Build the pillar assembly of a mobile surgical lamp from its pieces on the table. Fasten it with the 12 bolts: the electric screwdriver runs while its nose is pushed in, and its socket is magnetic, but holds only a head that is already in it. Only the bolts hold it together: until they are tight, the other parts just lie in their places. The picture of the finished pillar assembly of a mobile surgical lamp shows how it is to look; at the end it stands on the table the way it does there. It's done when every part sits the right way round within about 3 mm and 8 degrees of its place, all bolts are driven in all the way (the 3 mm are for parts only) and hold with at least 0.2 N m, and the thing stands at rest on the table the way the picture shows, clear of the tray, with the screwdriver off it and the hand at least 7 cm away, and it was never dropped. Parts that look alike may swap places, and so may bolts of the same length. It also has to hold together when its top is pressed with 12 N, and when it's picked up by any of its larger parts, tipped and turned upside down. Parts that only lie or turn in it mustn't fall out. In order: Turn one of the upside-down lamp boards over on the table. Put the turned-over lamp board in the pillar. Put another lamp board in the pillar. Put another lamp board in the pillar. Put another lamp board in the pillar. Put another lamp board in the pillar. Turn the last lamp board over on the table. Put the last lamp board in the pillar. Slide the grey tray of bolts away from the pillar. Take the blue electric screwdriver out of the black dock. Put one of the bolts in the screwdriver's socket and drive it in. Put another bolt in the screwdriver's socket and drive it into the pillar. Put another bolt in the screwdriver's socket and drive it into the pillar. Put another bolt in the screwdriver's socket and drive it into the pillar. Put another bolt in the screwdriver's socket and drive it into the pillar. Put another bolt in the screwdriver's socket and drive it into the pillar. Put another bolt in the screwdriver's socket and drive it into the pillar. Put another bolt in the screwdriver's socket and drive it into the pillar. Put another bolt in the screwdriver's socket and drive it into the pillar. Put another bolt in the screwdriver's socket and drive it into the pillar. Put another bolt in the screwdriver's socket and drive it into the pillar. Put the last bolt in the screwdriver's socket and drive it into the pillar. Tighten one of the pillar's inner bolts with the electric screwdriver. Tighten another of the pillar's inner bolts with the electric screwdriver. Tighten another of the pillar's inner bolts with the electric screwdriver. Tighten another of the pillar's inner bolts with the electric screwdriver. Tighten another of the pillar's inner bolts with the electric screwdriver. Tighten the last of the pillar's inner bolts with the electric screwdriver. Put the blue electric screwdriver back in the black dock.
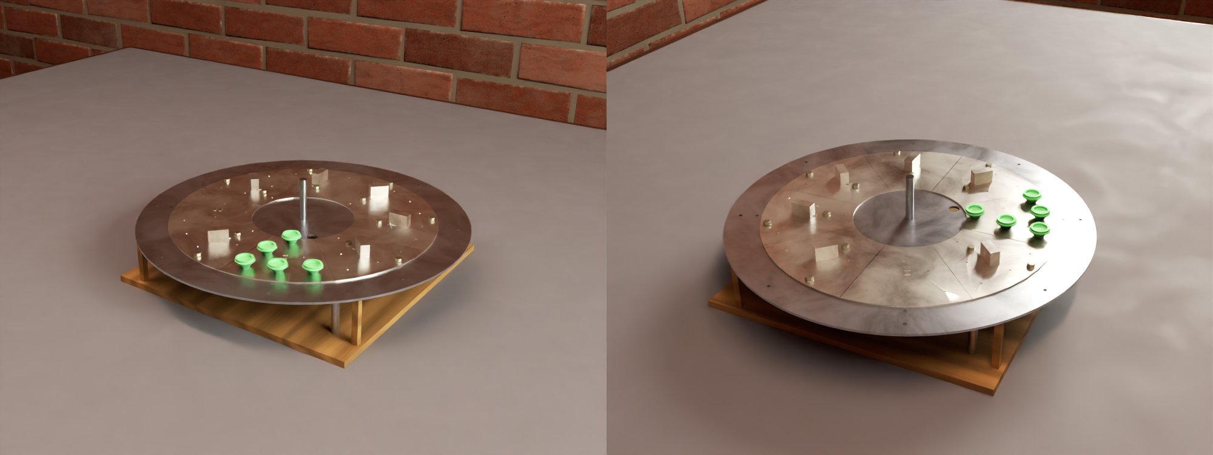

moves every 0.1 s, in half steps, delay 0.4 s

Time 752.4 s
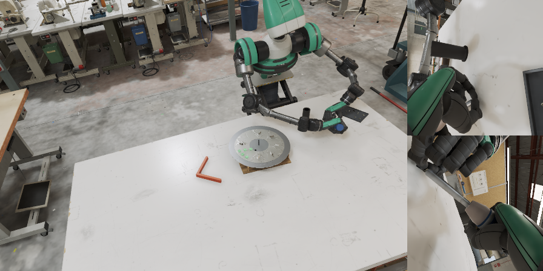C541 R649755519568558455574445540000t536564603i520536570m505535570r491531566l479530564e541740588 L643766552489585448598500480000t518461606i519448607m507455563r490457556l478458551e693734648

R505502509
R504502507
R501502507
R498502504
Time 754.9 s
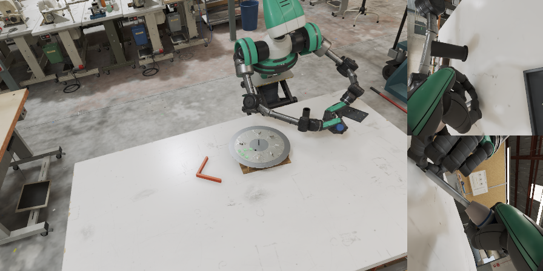C541 R649755518568558454574445540000t536564603i520536570m505535570r491531566l479529563e541740588 L643766552489585448598500480000t517461606i519449607m507455563r490457556l478458551e693734648

Lt500504501i499495501
Lt500505501i499495501
Li499495502
hold
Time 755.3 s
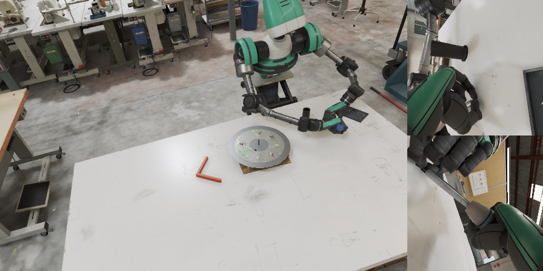C541 R649754518568558455574445540000t536564603i520536570m505535570r491531566l479529563e541740588 L643766552489585448598500480000t516463606i519448606m507455563r490457556l478458551e693734648

Rm501508488l500510484
hold
R497496497 Lt501501501
R494486484
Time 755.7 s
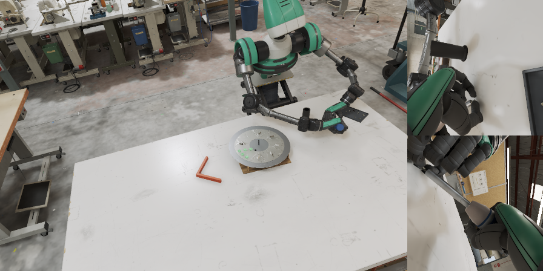C541 R649754519568558455574445540000t536564603i520536570m505535570r491531566l479529563e541740588 L643766552489585448598500480002t516467606i519444606m507455563r490457556l478458551e693734648

R489472468498500501500
R468460459495502504500m500508488e484472477
R444452458489506506500 L498500501
R429446458487508506500i501508487 L500492503
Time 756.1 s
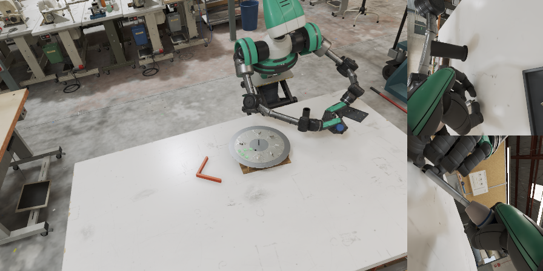C541 R648754517568558455574445540000t536564603i520536570m506535570r491531566l479530564e541739587 L643766552489585448598500480003t516467606i519443606m507455563r490457556l478458551e693734648

R426444460486508509500 L501484504502504499500
R423444460485508510500m499508488 L508478506506510498500t501499500m500501502r500501502l500501501
R420446463484508508500e444474489 L516482510510516497500t500498499m500501506r500502504l500502504
R414452468481508511500l499509484 L524490514513522494500i500499500r500503505l501503504
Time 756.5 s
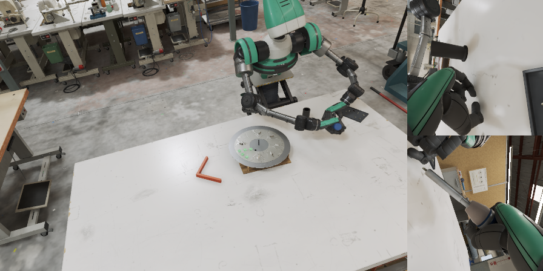C541 R640746509565557450576449541000t536564603i520536570m506535570r491531566l479530564e538735584 L643766552489585448598500480004t516468606i518442607m507455563r490457556l478458551e693734648

R411458475476510512500r500510486 L527496517515526493500t500499500m499500506r500501506l501501505
R407464481475514513500 L527498520518528493500m499500506
R402466482473514515500e422490515 L531498521519530489500r500500504l500500503
R404464484470514514500 L532498520519532489500
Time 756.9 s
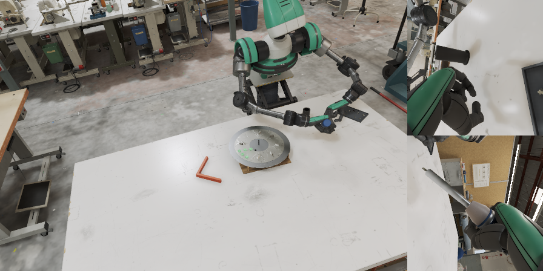C541 R620733499557553437582461542000t536564603i520536570m505535570r491531566l479530564e522730581 L646763554486588455595499469003t517466606i518441607m507456568r490459560l478460554e693731645

R406466484470514514500 L532498520518532488500m500500501l500500502
R408466483472514516500r499510486e437482521 L531496521518532488500m500500501r500500501
R409468482473514515500m500508488 L529498520517532486500e494468468
R408468483472514513500 L529498520516530484500e499462470
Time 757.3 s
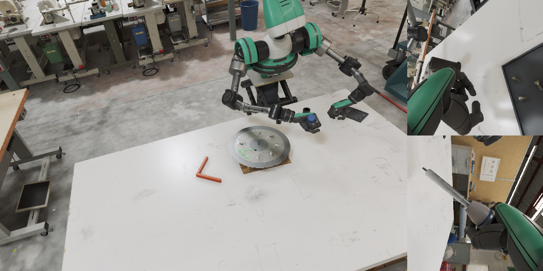C541 R602726495546545424589476540000t536564603i520536570m505535570r491531566l479529563e511729583 L652763559484594468587498452003t517466606i518440608m506456573r490460565l479461558e692728640

R405470483470514514500 L529498520516530484500e501462476
R407472481472514516500 L527498520514528486500e501466479
R408476480473514515500 L525498518513524487500e500470484
R412488479478512511500r498509486 L521498516510520490500e500472487
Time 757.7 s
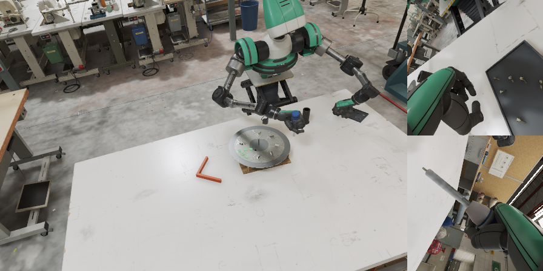C541 R582719491534530411594494534000t536564603i520536570m505535570r491531566l479529563e497726588 L658763563487598484573498432003t517466606i518440608m506457574r490460566l479461559e691723633

R422504478484510508500 L516500513508518491500e501474489
R449520482491506505500 L513498510506514492500
R475530489l500510485 L511498507506510495500e499486493
R493520498 L507498505503506497500
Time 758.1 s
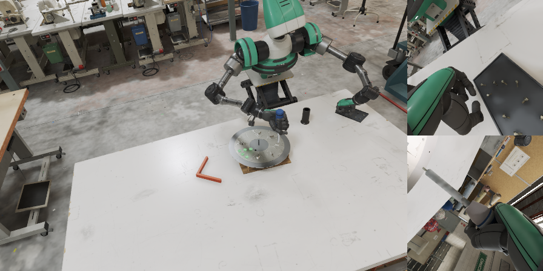C541 R559713485521511403597511523000t536564603i520537570m505535570r491531566l479530563e485723596 L665763568496600496557499418003t517466606i518440608m506457574r490460566l479461559e691714628

hold
hold
L498500501
hold
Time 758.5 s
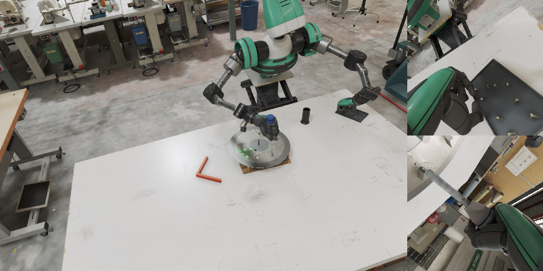C541 R552718483519507402597514520000t536564603i520537570m505535570r491531565l479530563e484725598 L667762570499600500551501414003t517466606i518440608m506457574r490460566l479461559e691711627

Rr499510486l499509485
hold
hold
hold
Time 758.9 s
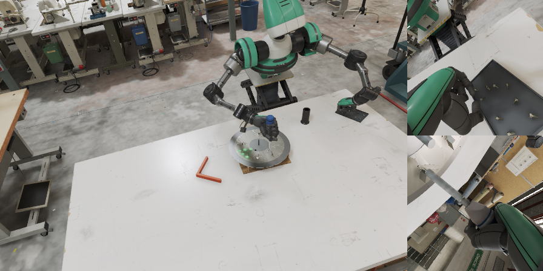C541 R551718483519507402597514520000t536564603i520537570m505535570r491531565l479530564e484725599 L667762570500600500550500413003t517466606i518440608m506457574r490460566l479461559e691711627

hold
hold
Rm501508488
hold
hold
Rm500508488
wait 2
R500498500l500509484
R499502498
R500504497
R502506499
R500504500r499510487
Rm499508488
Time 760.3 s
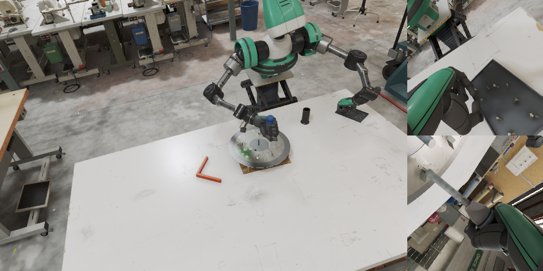C541 R551718483519507402597514519000t536564603i520537570m506535570r491531565l479530563e484725598 L667763570500600500550500413003t517466606i518440608m506457574r490460566l479461559e691711627

R497500503
hold
R500500500
R503500497l499509484
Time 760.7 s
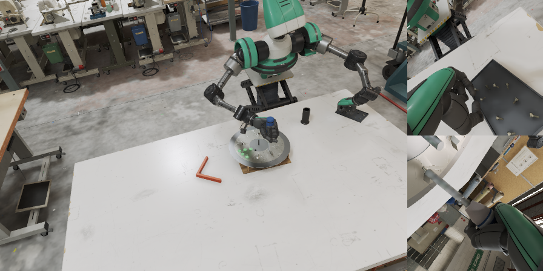C541 R551720482519507402597514519000t536564603i520537570m506535570r491531566l479530563e485726598 L667763570500600500550500413003t517466606i518440608m506457574r490460566l479461559e691711627

hold
R501500502
Rm500508488
R498498504
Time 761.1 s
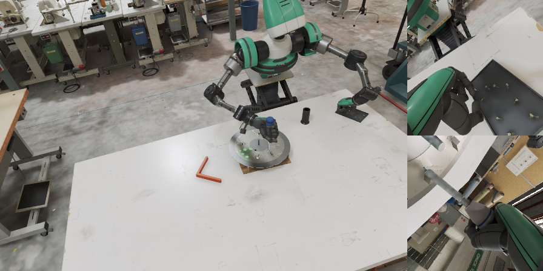C541 R551720482519507402597514520000t536564603i520537570m505535570r491531566l479530563e485726598 L667762570500600500550500414003t517466606i518440608m506457574r490460566l479461559e691711627

R497500503
hold
hold
hold
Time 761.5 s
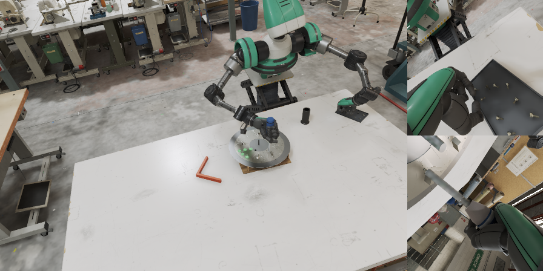C541 R551721482519507402597514520000t536564603i520537570m505535570r491531566l479530563e485727598 L667763570500600500550500413003t517466606i518440608m506457574r490460566l479461559e691711627

hold
Rl500510484
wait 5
R498500501i502508488
hold
Rm501508488
R500500500l499509484
hold
Rm500508488
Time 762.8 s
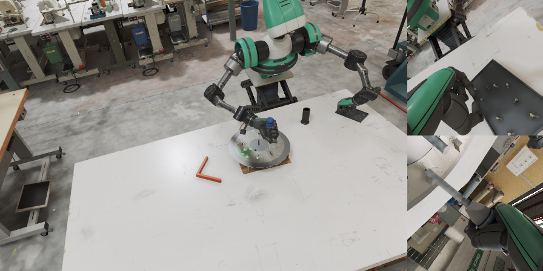C541 R551721482519507402597514519000t536564603i520537570m506535570r491531566l479530563e485727599 L667763570500600500550500414003t517466606i518440608m506457574r490460566l479461559e691711627

hold
hold
Ri501508487
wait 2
R501496502
R500494503
Rm499508488
R498494504
R500496503
hold
R500500500
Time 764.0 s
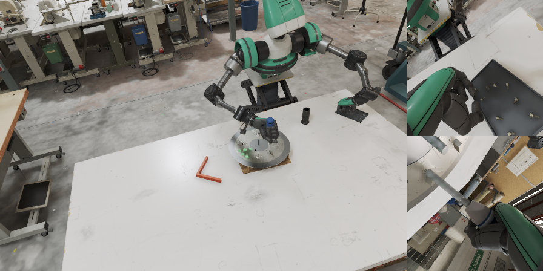C541 R551721482519508402597514520000t536564603i520537570m506535570r491531566l479530563e485727599 L667763570500600500550500413003t517466606i518440608m506457574r490460566l479461559e691711627

R500500500
R500500500
hold
R501500502m500508488
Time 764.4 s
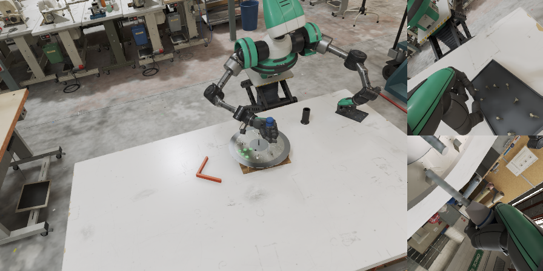C541 R551721482519507402597514520000t536564603i520537570m505535570r491531566l479530563e485727599 L667762570500600500550500413003t517466606i518440608m506457574r490460566l479461559e691711627

hold
Rr499509486
R500500500
Rl500510484
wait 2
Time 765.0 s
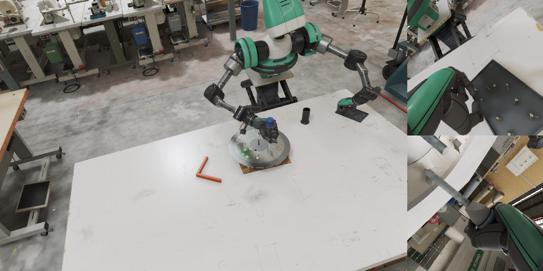C541 R551721482519508402597514520000t536564603i520537570m505535570r491531565l479530563e485727599 L667763570500600500550500414003t517466606i518440608m506457574r490460566l479461559e691711627

R500498500
R500496500
R500494500
hold
R501496502l499509484
R501498502
R500500500
R499502498
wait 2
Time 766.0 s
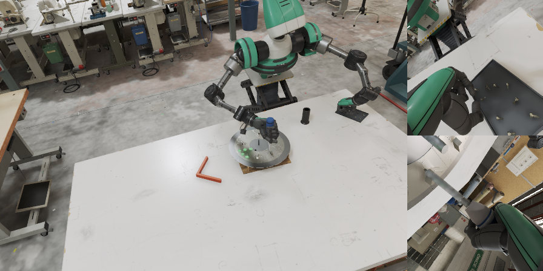C541 R551721482519507402597514520000t536564603i520537570m505535570r491531565l479530563e485727599 L667762570500600500550500413003t517466606i518440608m506457574r490460566l479461559e691711627

Rm501508488
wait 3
Rm500508488
R501500502
R501496502
R501494502r499510487
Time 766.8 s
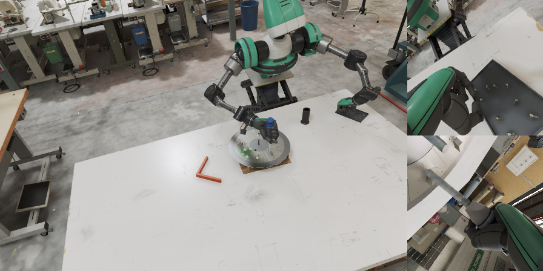C541 R551721482519508402597514520000t536564603i520537570m506535570r491531565l479530563e485727598 L667763570500600500550500414003t517466606i518440608m506457574r490460566l479461559e691711627

hold
R500496503
hold
R500498503i501507487m499508488
R501500502l500510484
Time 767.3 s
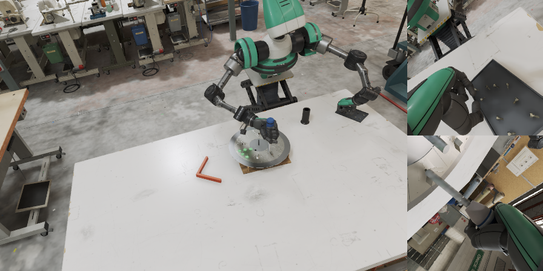C541 R552721482519508402597514520000t536564603i520537570m506535570r491531566l479530563e485727598 L667763570500600500550500413003t517466606i518440608m506457574r490460566l479461559e691711627

R500502500
hold
hold
hold
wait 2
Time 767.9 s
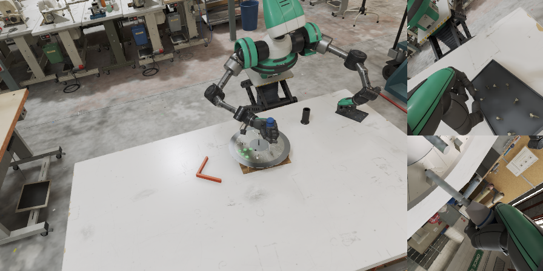C541 R551721482519507402597514520000t536564603i520537570m505535570r491531566l479530563e485727598 L667762570500600500550500414003t517466606i518440608m506457574r490460566l479461559e691711627

Rm500508488l499509484
hold
R501506502
R501510502
R501512502
R501512502
hold
R501510502
Rm501508488
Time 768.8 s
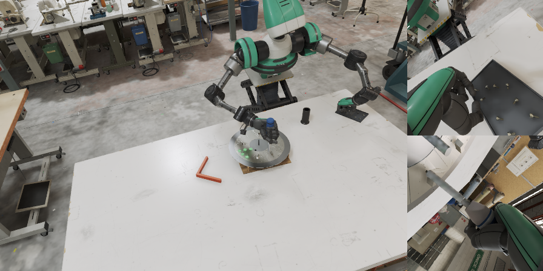C541 R551722482519508402597514520000t536564603i520537570m505535570r491531566l479530563e486727598 L667762570500600500550500413003t517466606i518440608m506457574r490460566l479461559e691711627

hold
hold
hold
hold
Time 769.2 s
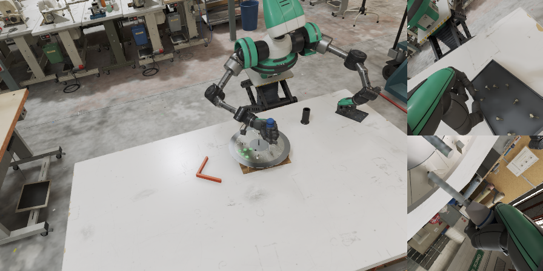C541 R551722482519508402597514520000t536564603i520537570m505535570r491531566l479530563e486728598 L667762570500600500550500414003t517466606i518440608m506457574r490460566l479461559e691711627

hold
hold
R501506502m500508488
R503500503
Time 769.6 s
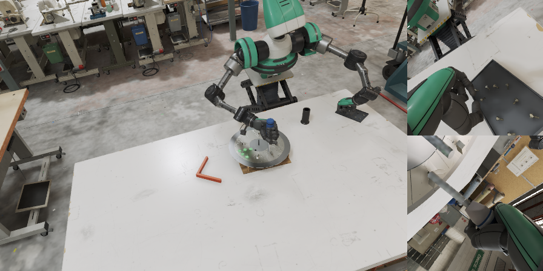C541 R551722482519508402597514520000t536564603i520537570m506535570r491531566l479530563e486728598 L667763570500600500550500413003t517466606i518440608m506457574r490460566l479461559e691711627

R501494504e493492504
R501496504l500510484
R501498504
hold
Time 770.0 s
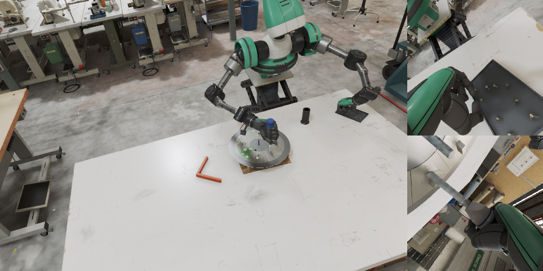C541 R551722482519508402597514520000t536564603i520537570m506535570r491531566l479530563e486728598 L667762570500600500550500413003t517466606i518440608m506457574r490460566l479461559e691711627

hold
hold
hold
hold
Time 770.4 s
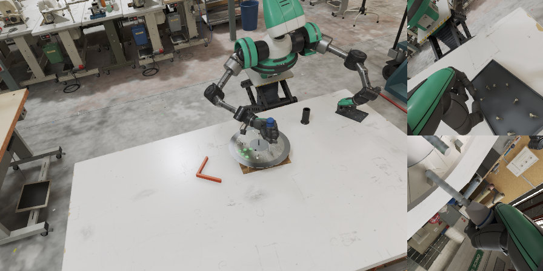C541 R551721482519507402597514520000t536564603i520537570m506535570r491531566l479530563e485727599 L667763570500600500550500414003t517466606i518440608m506457574r490460566l479461559e691711627

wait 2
R510500502501500507500
R524500504498500520500m499508488
R534500506496502529500
R536502506496502532500l499509484
R528502505495500525500
R515500503497500515500
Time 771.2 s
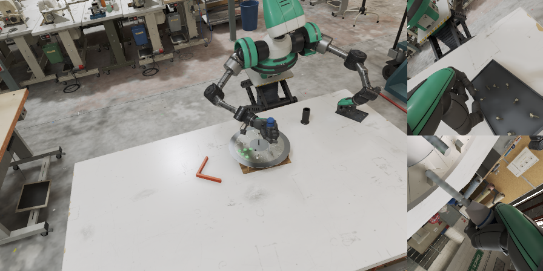C541 R552721482519507402597517520000t536564603i520537570m506535570r491531566l479530563e485726598 L667762570500600500550500413003t517466606i518440608m506457574r490460566l479461559e691711627

R507496502
R503492500500500503500m500508488
R492484499502500493500
R478472495503500479500
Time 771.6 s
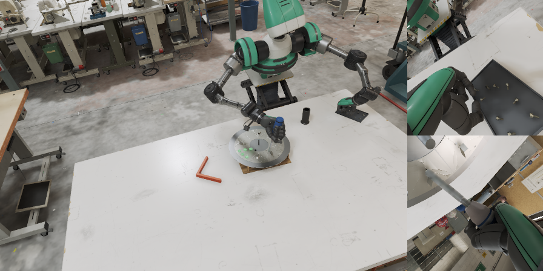C541 R559722483517507402591538518000t536564603i520536570m505535570r491531566l479530563e485722595 L667762570500600500550500413003t517466606i518440608m506457574r490460566l479461559e691711627

R468466496506500469500
R465468495507500468500l500509484
R473484496506500476500r498509486
hold
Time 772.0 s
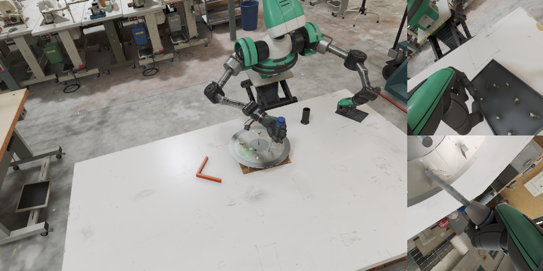C541 R558722483517508402591536518000t536564603i520537570m505535570r491531566l479530563e485722595 L667763570500600500550500413003t517466606i518440608m506457574r490460566l479461559e691711627

hold
hold
hold
Rm500508488r499510486
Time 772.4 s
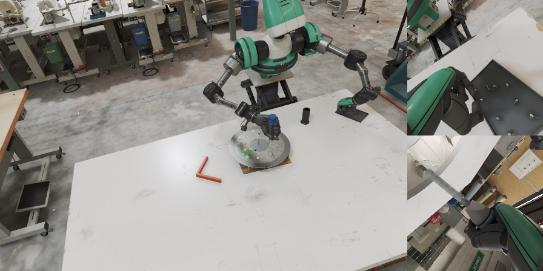C541 R553716482518507402597517519000t536564603i520537570m505535570r491531565l479530563e484723597 L667762570500600500550500414003t517466606i518440608m506457574r490460566l479461559e691711627

hold
hold
hold
hold
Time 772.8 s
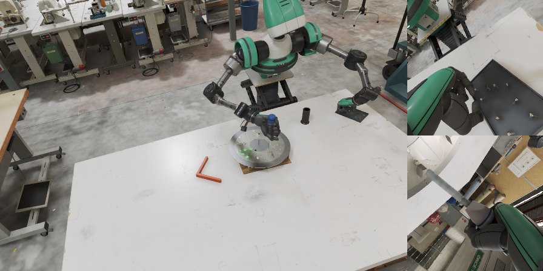C541 R552716482518507402597517519000t536564603i520537570m505535570r491531565l479530563e484723597 L667762570500600500550500414003t517466606i518440608m506457574r490460566l479461559e691711627

hold
hold
hold
Rr499510487
hold
hold
Rm501508488
Rl499509484
hold
hold
hold
hold
Rm500508488
hold
hold
Rl500510484
Ri501508487m499508488
hold
hold
hold
hold
Rl499509484
hold
hold
hold
hold
Rm500509488
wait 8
Rm501508488
hold
Rl500510484
hold
hold
hold
Rm500508488
hold
hold
L501500502500504500500
Rm499508488l499509484 L505504506500516500500e500492497
L506508508500526500500
L509510508500526500500e502488496
L508512506500520500500
L503512503500512500500e500490497
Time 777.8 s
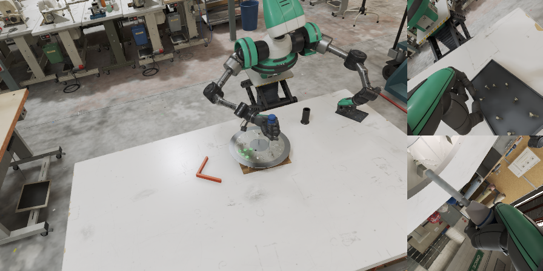C541 R552716482518507402597517519000t536564603i520537570m506535570r491531565l479530563e484723597 L667763570500600500548500412003t517466606i518440608m506457574r490460566l479461559e691711627

L498510501
hold
hold
hold
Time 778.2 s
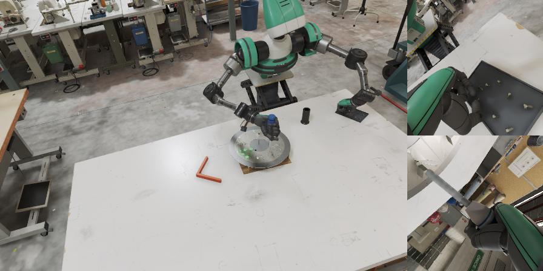C541 R552717482518507402597517519000t536564603i520537570m505535570r491531565l479530563e484724597 L669766571499600500532501405003t517466606i518440608m506457574r490460566l479461559e691708626

hold
Rm500509488
Li499500501
L501502502
Lt500497500i500503501e502490499
Lt500495500i500505501
hold
